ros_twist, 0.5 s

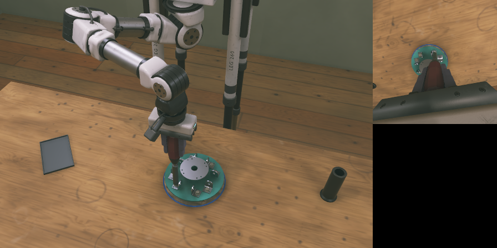R 676 118 184, 0 0 -100, -1 -100 0, 31. Base. Camera 1236 345 869, -68 -23 -70, -31 95 -1

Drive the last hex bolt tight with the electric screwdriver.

twist: {linear: {x: 0.000, y: 0.000, z: -0.014}, angular: {x: 0.00, y: 0.01, z: 0.00}}
gripper: {position: 0.000}
cmd_vel: {linear: {x: 0.000, y: 0.000}, angular: {z: 0.000}}
